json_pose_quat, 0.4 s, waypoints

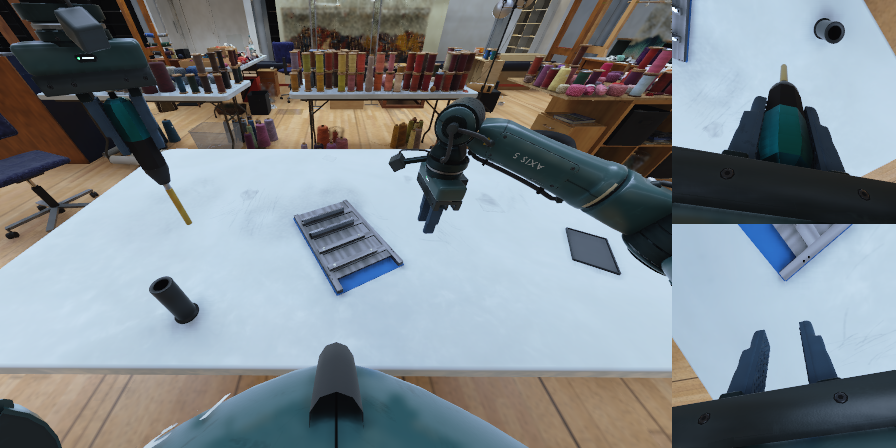R 481 -197 156, -1 -1 -100, 100 0 -1, 30. L 452 300 345, 1 0 -100, -56 83 -1, 33. Base. Head 0 42. Camera 113 0 481, 74 0 -67, 0 -100 0
{"right": {"position": [0.481, -0.197, 0.156], "rotation": [0.001, -0.706, -0.708, 0.009], "gripper": 0.030}, "left": {"position": [0.452, 0.300, 0.345], "rotation": [0.006, -0.290, 0.957, -0.001], "gripper": 0.033}, "base": [0.000, 0.000, 0.000], "head": [0.001, 0.732]}

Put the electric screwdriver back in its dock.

{"right": {"rotation": [0.000, -0.706, -0.708, 0.009]}, "left": {"position": [0.350, 0.329, 0.304], "rotation": [0.003, -0.281, 0.960, 0.000], "gripper": 0.000}}
